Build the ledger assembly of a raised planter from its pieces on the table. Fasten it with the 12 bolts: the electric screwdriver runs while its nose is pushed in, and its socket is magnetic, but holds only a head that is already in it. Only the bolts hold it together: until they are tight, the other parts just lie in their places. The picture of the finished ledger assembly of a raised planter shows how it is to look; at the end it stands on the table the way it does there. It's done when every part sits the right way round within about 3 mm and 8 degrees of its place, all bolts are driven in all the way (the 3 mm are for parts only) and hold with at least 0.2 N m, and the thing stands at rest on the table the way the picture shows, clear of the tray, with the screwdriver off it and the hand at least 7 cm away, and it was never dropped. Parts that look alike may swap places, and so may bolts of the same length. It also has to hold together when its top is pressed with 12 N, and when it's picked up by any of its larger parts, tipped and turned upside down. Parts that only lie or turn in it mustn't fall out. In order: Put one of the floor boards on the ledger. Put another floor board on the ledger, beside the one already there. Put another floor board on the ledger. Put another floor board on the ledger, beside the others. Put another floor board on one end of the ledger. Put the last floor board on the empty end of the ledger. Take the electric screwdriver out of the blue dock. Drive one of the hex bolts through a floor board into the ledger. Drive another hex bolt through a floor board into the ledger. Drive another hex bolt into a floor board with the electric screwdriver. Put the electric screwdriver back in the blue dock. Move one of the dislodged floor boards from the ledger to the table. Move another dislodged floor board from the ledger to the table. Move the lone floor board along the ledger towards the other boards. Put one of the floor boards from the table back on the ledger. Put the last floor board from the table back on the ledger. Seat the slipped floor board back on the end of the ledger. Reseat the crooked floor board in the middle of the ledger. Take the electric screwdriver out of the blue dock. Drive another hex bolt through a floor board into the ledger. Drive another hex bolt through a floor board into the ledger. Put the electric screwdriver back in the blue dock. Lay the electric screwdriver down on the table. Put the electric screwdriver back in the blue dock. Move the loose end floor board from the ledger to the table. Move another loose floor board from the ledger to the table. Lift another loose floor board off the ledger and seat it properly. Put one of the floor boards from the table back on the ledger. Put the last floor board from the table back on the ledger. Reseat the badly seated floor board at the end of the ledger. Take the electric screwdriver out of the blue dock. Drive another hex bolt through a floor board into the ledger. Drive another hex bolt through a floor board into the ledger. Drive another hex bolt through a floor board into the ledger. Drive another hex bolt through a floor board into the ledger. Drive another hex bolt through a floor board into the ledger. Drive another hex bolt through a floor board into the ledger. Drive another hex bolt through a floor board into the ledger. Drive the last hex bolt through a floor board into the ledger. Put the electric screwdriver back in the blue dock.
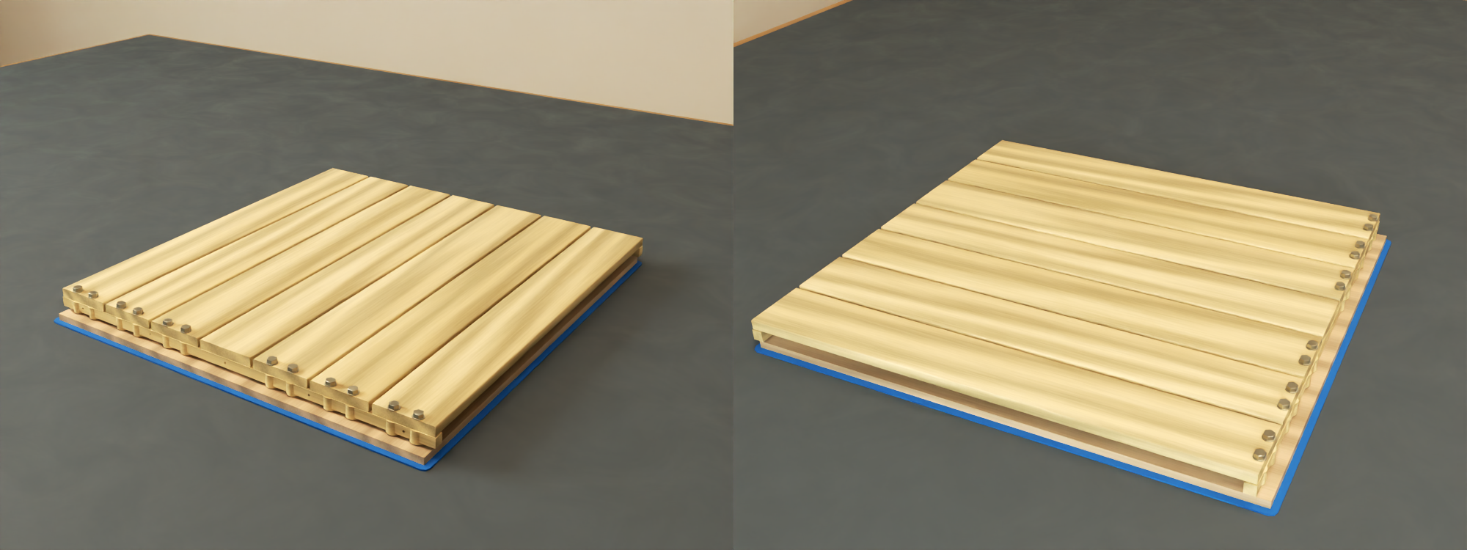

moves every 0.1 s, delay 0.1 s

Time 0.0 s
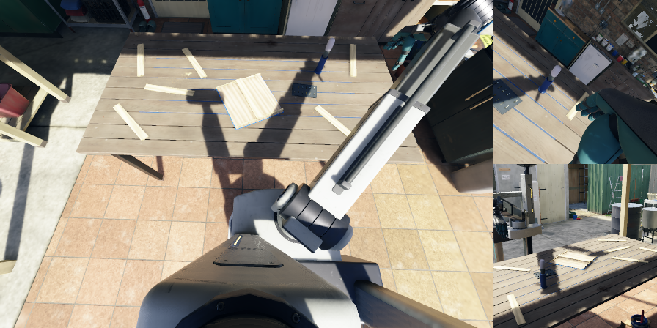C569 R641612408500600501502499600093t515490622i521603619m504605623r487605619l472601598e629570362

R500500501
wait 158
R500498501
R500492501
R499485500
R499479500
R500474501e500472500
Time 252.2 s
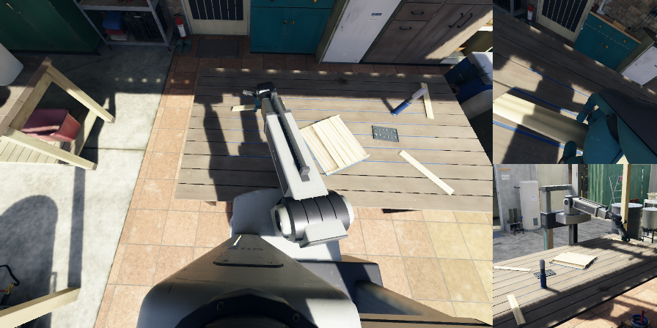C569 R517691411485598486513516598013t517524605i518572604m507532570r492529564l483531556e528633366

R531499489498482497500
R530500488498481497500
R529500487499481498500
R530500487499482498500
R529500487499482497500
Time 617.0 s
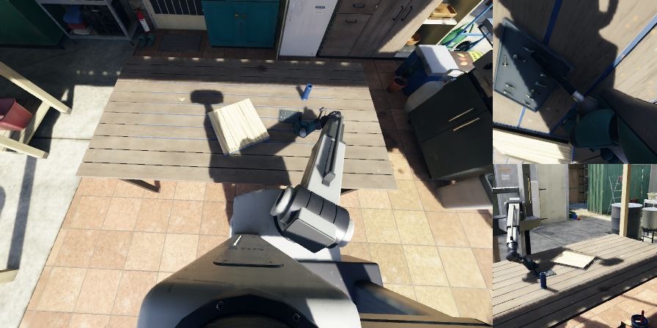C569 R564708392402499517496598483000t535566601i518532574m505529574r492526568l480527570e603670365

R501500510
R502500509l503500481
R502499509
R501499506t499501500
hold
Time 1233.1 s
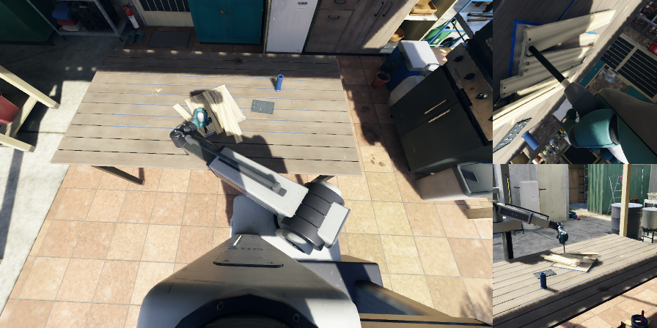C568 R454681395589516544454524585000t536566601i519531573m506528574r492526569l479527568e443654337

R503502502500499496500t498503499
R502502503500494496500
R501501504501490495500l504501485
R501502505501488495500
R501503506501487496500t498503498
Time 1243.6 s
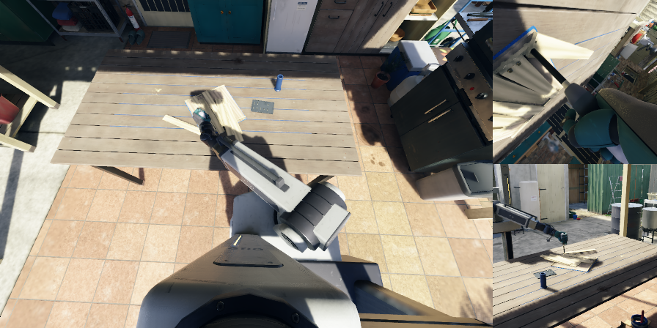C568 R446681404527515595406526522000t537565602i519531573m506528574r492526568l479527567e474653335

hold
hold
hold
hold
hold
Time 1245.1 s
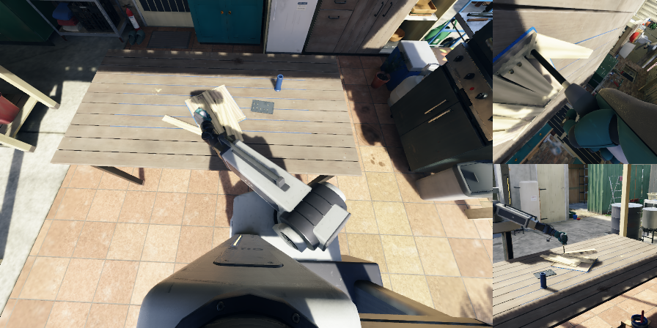C569 R446684400526518595405524522000t536565601i519531574m506528574r492526568l479527567e475654332

hold
hold
hold
R502503503
R503503503503500500500
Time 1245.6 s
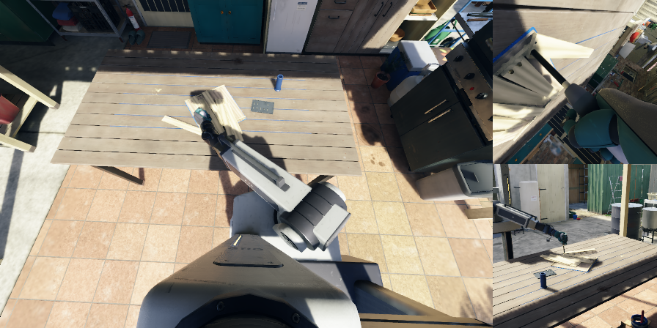C569 R446684400526519595405524522000t536565601i519531574m506528574r492526568l479527567e475654332

R504503504502500500500
R505503505502500500500t498503499
R505502505
hold
hold
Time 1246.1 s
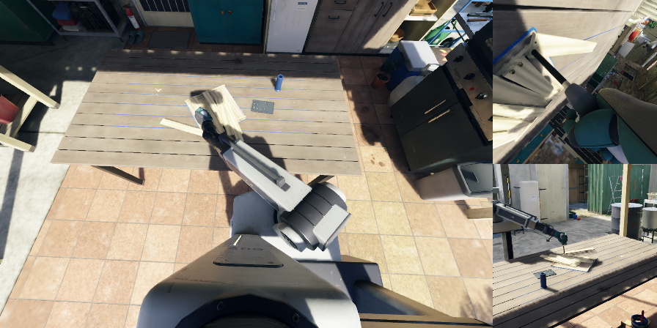C568 R448682405526520594405523521000t536565602i519531574m506528574r492526568l479527567e476652337

hold
R503502504
R503502504503500500500
R503502505502500500500
R503503507501499500500
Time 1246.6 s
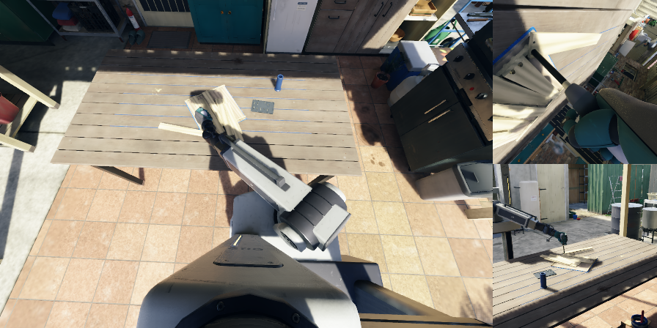C568 R448682405527521594405523522000t536565602i519531574m506528574r492526568l479527567e476652337

R504504507501499501500
R504505507501499501500
hold
R504504507
hold
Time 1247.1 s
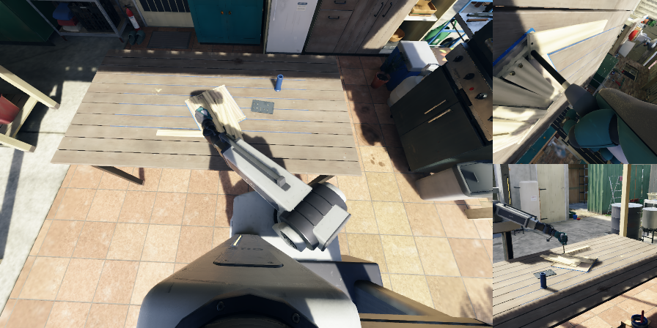C569 R447686402526524593405523521000t536565602i519531574m506528574r492526568l479527567e475654334

Ri501500497r500503486l505502486
hold
R504503506503500501500
R505503506502500502500
R506503507
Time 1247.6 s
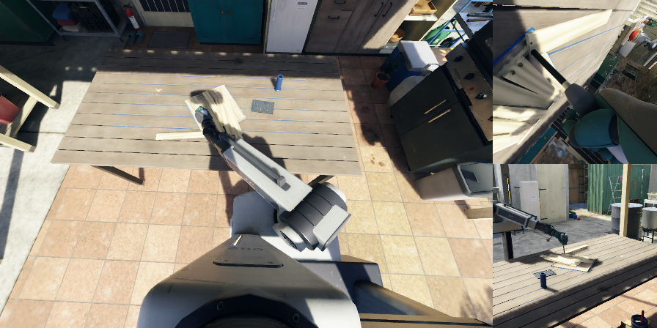C568 R448683407526525593405522521000t536565602i519532573m506528574r492526568l479527568e477651339

R506502508502499500500i501499497
hold
R505502507t499503498
hold
hold
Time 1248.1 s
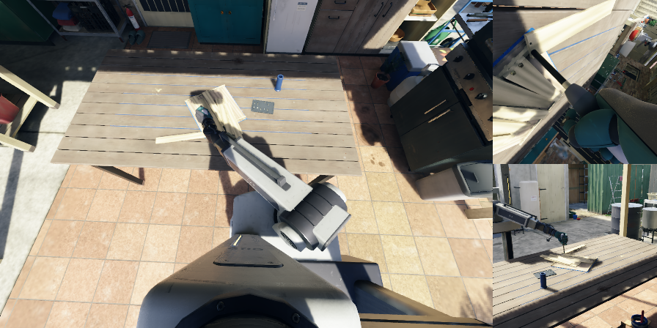C569 R447686402526526593405523521000t537566602i519532574m506528574r492526568l479527568e476654335

hold
R506503508502499502500l504501485
R507504508501499503500
R509505509501499503500i501498497
R510505510501500503500t498502499
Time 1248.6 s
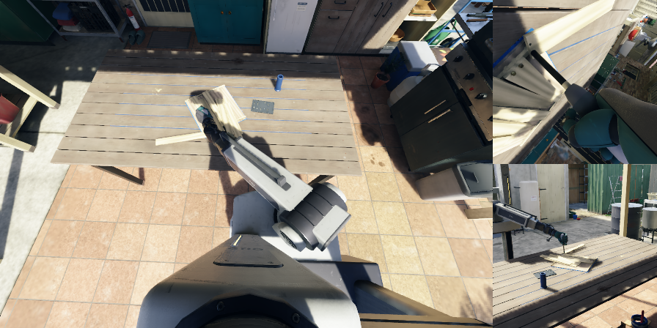C569 R447686403526527593405522520000t537566601i519532574m506528574r492526568l479527567e476654336

R510506510501500504500
hold
hold
hold
Ri500499496
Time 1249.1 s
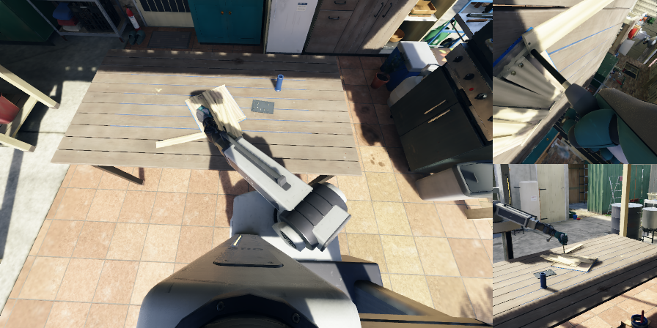C569 R448686404526527592405521521000t537565602i519531574m506528574r492526568l479527568e477654336

R508505508500499503500
R508506509499499503500
R508506510499499503500
Rt497502499
R508505510500498504500
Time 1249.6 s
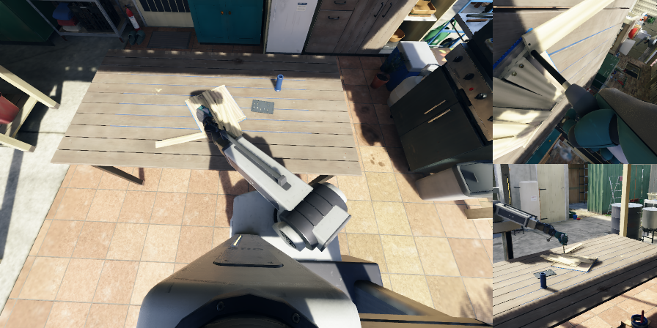C569 R448687404526530592405522520000t536565602i519531573m506528574r492526568l479527568e477653337

Ri501500497
R508505510501499503500
Rt498503499
hold
hold
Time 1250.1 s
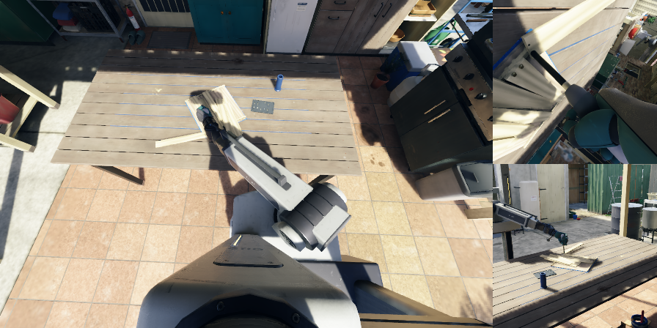C569 R448687404527530592405522521000t536565602i519532573m506528574r492526568l479527568e477653337

R509504511500498505500l503501486
R509504512499499505500t498503498
R509504512499499505500
Rm500501500
R509503512
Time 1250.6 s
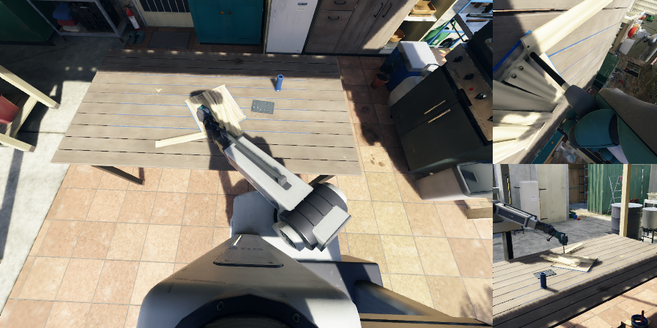C569 R448687404526533591404521520000t536565602i519532574m506528574r491526569l479527568e477653338

R509503512
hold
R509503512501498505500
hold
hold
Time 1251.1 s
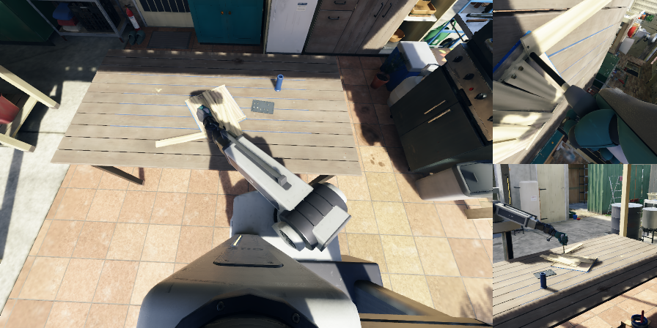C569 R448687404527533591404520521000t536565601i519532574m506529574r491526569l479527568e477653338

hold
R509503513500498504500i501499497
R508503514r501503485
R508503514500498505500l503501485
R508503514m500499499
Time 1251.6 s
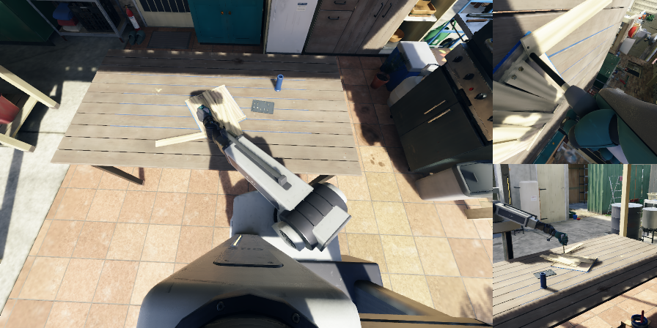C569 R448688404526534590404520520000t536565601i519532574m506529574r492526569l479527568e477653338

hold
hold
Rr500503485
hold
R509504513
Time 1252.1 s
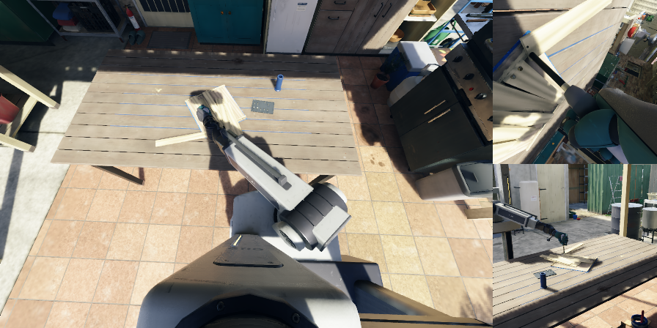C569 R448688404526534590404520520000t536565601i519531574m506528574r492526569l479527568e477653338

R510504513500498505500i501499496
R511505513499498506500
Rt498502499
R510505513500499506500m499501499
R510505513r500503484
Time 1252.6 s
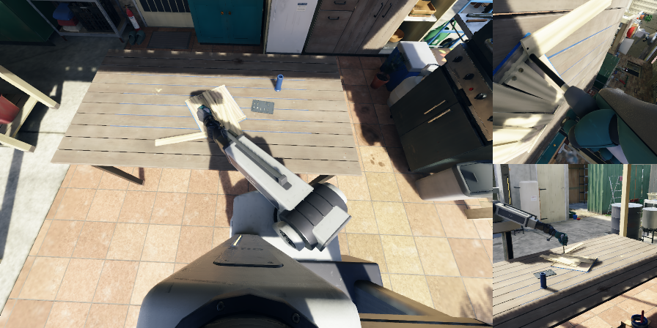C569 R448688404526536589404519520000t536565602i519531574m505528574r492526569l479527567e477652339

hold
Rm500500499
hold
R501500502500500500500m501500499
hold
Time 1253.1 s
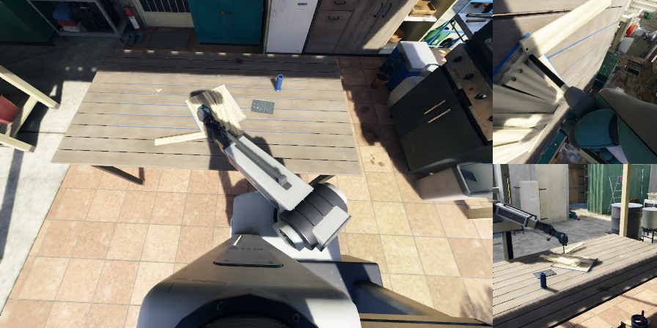C569 R447688403530536589405524522000t536565602i519531575m505529575r491526569l479527568e475651338

Rt498502500
R506502505t498501500
Ri500499495l504501485
hold
Rt497502499m500500498r500502483
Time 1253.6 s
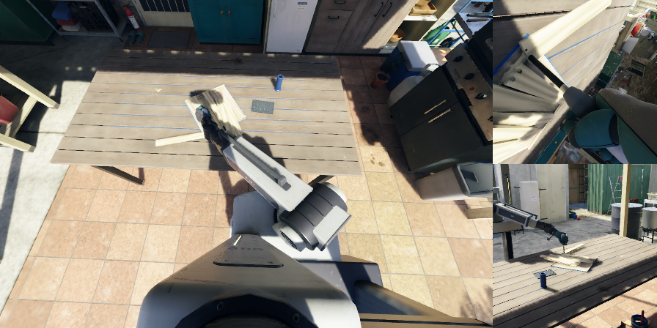C568 R448684407529534590405523522000t536565602i519531574m506529574r492526569l479527568e476649341

hold
hold
Ri501499494
Rt497502499
hold
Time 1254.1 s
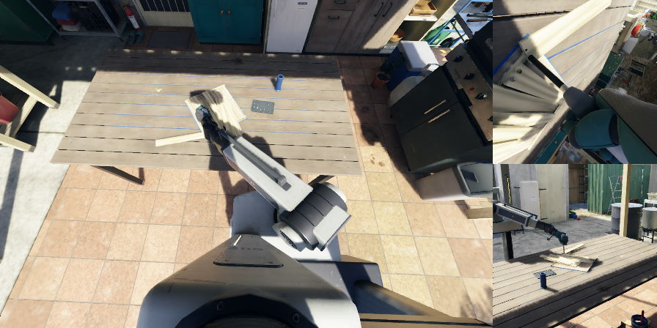C568 R448685407529534589405523522000t535565602i519531574m505529574r492526569l479527568e476649341

hold
Rt497503499
hold
hold
Rt497503498m500499497l503501485
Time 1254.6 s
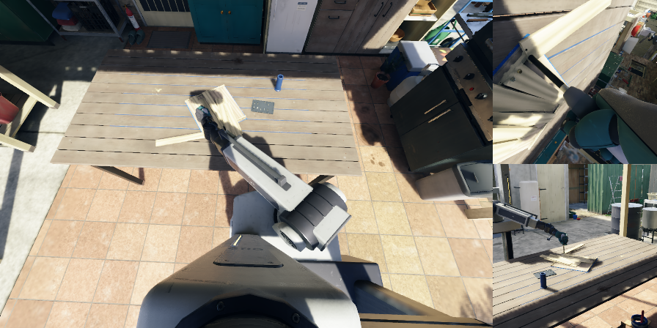C568 R448685407529534589405523522000t535565602i519531574m505529574r491526569l479527568e476649341

hold
hold
Ri502500494
hold
hold
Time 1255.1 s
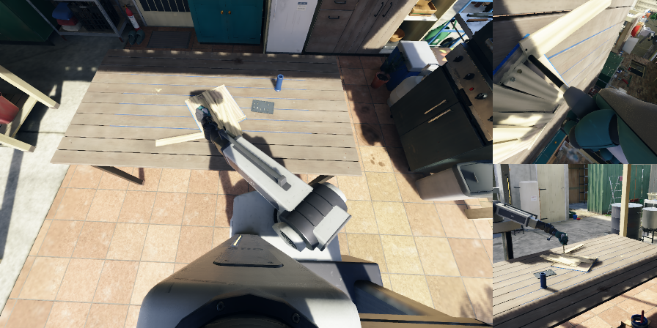C568 R448685407529534590405523522000t534565602i519532574m505529574r491526569l479527568e476649341

hold
Rr501503483
Ri501499493
hold
hold
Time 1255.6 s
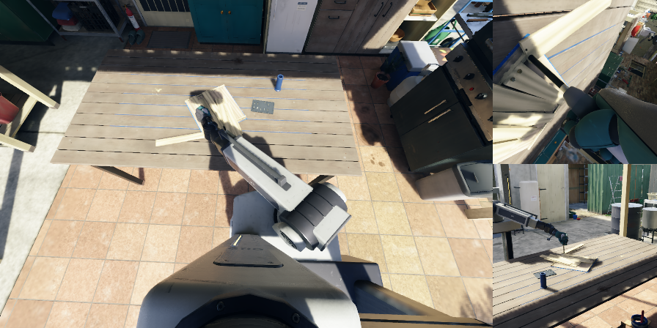C568 R448685407529534590405523522000t534565602i519532574m505528574r492526569l479527568e476649341

Rm501500498
Rl503500484
hold
Rt498503498
Rm500501499
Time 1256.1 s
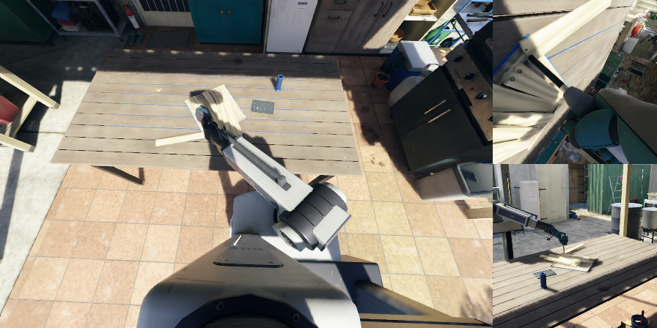C568 R448685407529534590405523522000t535565602i519532574m506529574r492526569l479527567e476649341

hold
Rt498503499
Rm499500498r500502483
Ri502499493
Rt498503499
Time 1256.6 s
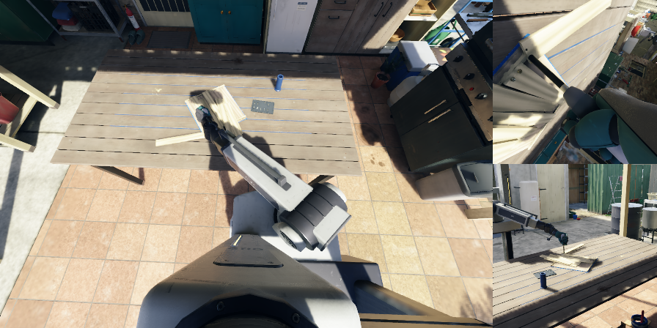C568 R448685407529534589405523522000t535565602i519532574m505529574r492526569l479527567e476649341

hold
Rl504501485
Rt498503498
hold
hold
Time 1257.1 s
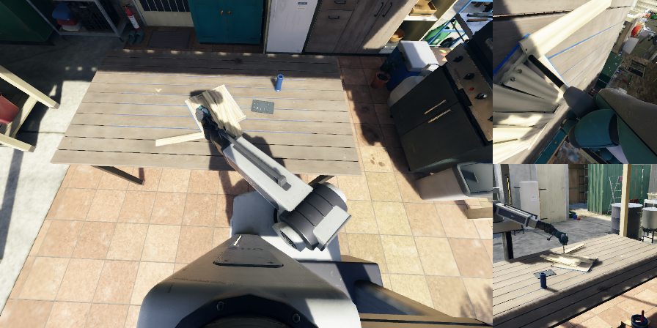C568 R448685407529534590405523522000t536565602i519532574m505529574r492526569l479527567e476649341

hold
Ri501499492
Rt498502499m501500498r499503483
hold
Rl504501484
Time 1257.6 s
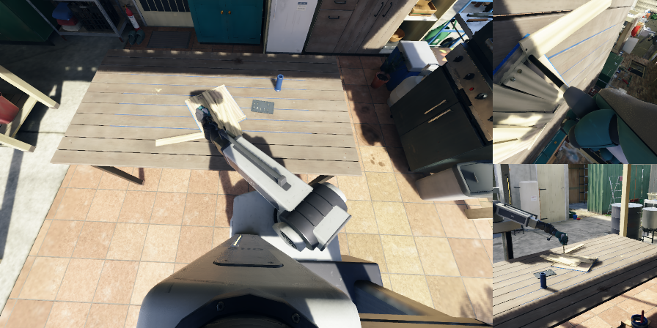C568 R448685407529534590405523522000t536565601i519532574m506529574r491526569l479527568e476649341

Rr500503483
Rm500499498
Ri500499492
Rt499502499l504501485
hold
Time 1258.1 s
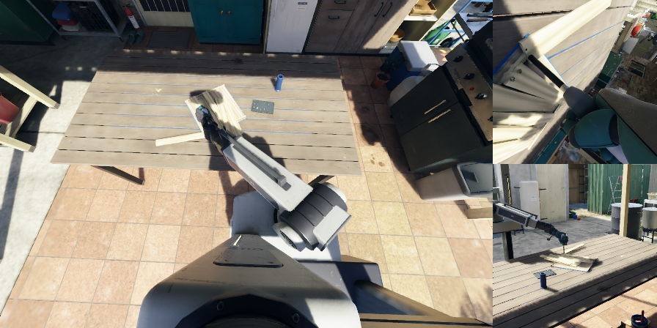C568 R448685407529534590405523522000t536565601i519532573m506529574r491526569l480527568e476649341

hold
Rl503501485
hold
hold
hold
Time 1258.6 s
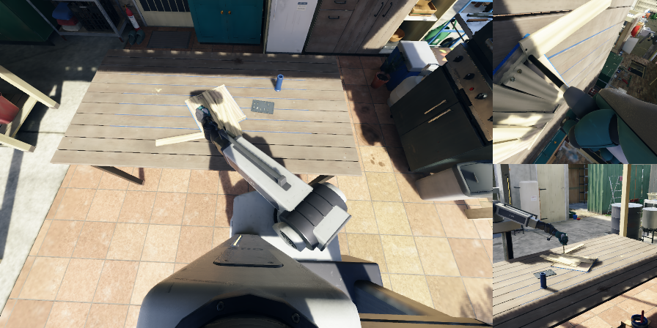C568 R448685407529534590405523522000t536565601i519532573m506528574r491526569l479527568e476649341

Rm500500498r501503484
hold
hold
hold
Ri501499493
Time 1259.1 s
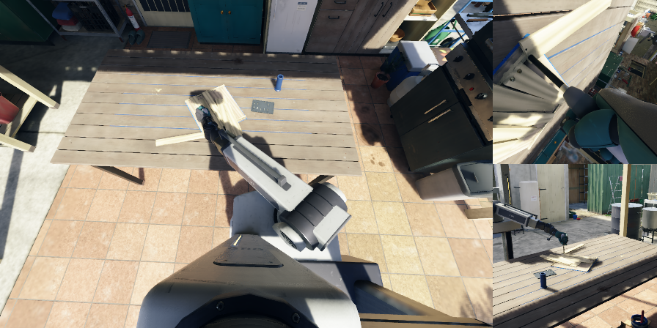C568 R448685407529534590405523522000t536565601i519532573m506528574r492526569l479527568e476649341

Rm499501499
hold
hold
hold
hold
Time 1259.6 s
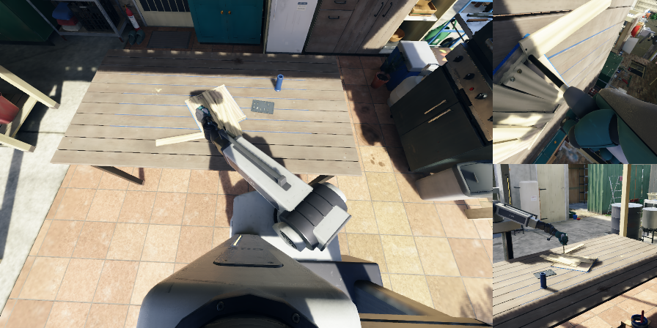C568 R448685407529534590405523522000t536565601i519532574m505529574r492526569l479527568e476649341

Rm501500498
hold
Rl503501486
Rr500503484
hold
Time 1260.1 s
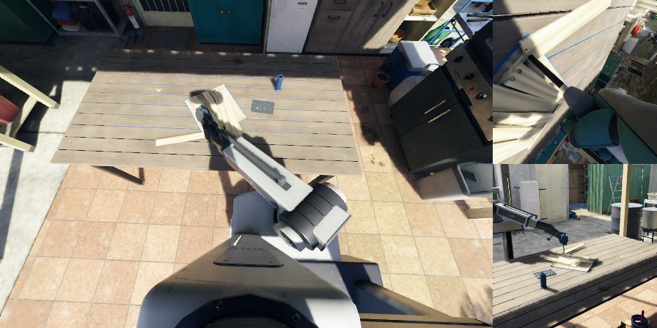C568 R448685407529534590405523522000t536565601i519532574m506529574r492526569l479527568e476649341

hold
Ri501498493l502501486
Rm500499498
hold
hold
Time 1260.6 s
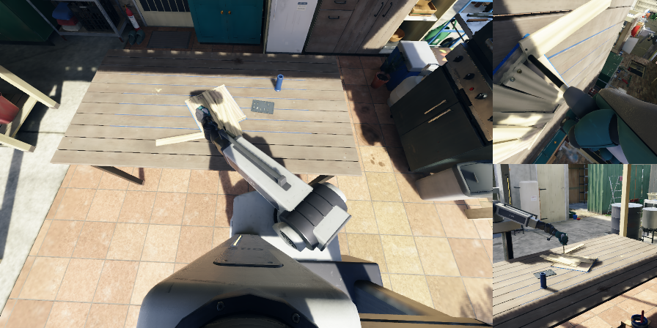C568 R448685407529534590405523522000t536565601i519531574m506529574r492526569l479527568e476649341

Rt498503499l503501486
hold
hold
Ri501499492m500500498
hold
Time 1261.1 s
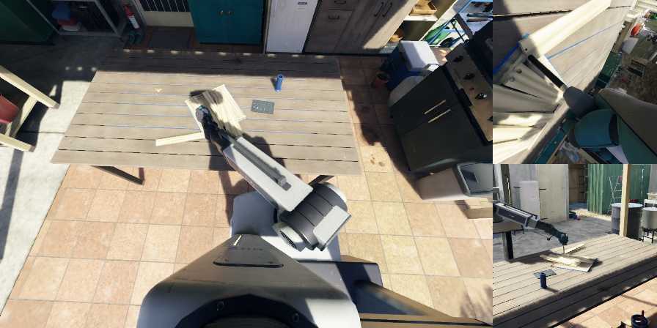C568 R448685407529534590405523522000t536565602i519531574m506529574r492526569l479527568e476649341

hold
Rt498503498
Rl504501485
hold
hold
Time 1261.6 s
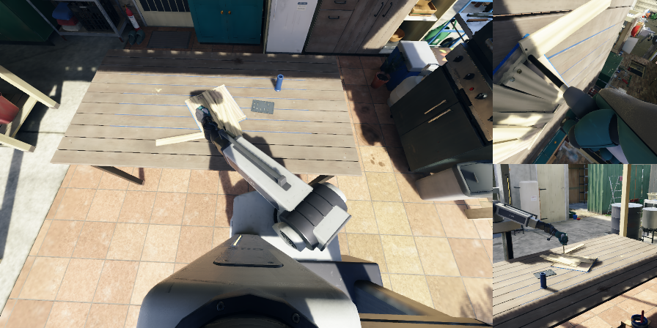C568 R448685407529534590405523522000t536565601i519531574m506529574r492526569l479527568e476649341

hold
Rr499503484
Ri500500493
R505504506497499505500
R505505507496499505500r500503484
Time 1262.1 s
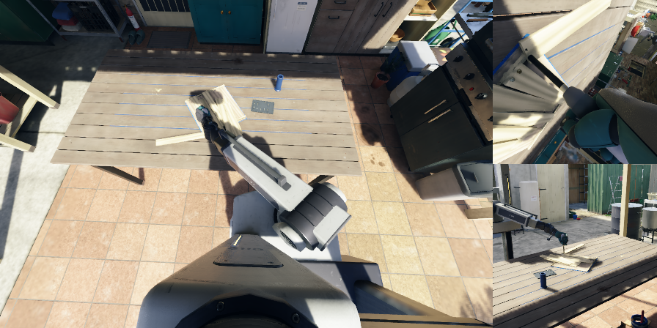C568 R448685407528535589405522522000t536565601i519531574m506529574r491526569l479527568e476649341

R505505507t497503498m500501498
R506505507497499504500l503501485
R506506507496499505500
hold
Rt498502499
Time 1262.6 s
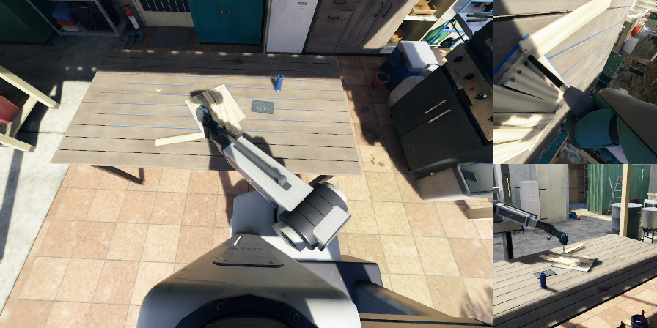C568 R448685408528536589405523521000t535566601i519532574m505529574r491526569l479527568e476649342

Rm500500498
Ri501499492r501503484
R506505507
R506506507496499505500
R506507508t499502500
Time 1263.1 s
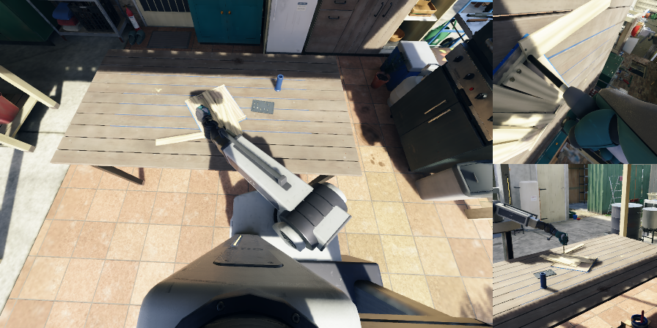C569 R447688403528537589405523521000t535566601i519532573m505529574r492526569l479527568e475651338

R506507508m500499498
R506507507496499505500
hold
Ri501499493
Rr500503485l502500485
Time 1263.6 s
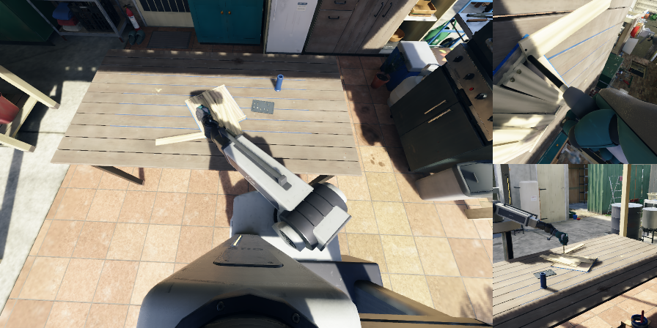C569 R447688404528537589405523521000t536565602i519531573m505529574r492526569l479527567e475651338

Rt498503498
hold
R506507506497500504500l503501485
R506506505
R506506505498499504500m500500498
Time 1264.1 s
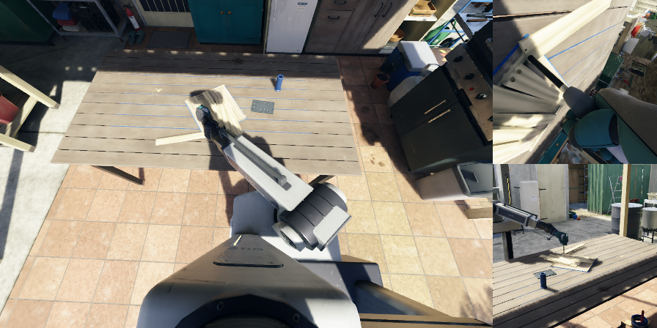C569 R447688403529536589405523521000t536565602i519531574m505529574r492526569l479527567e475651338

hold
Rl504501485
hold
hold
hold
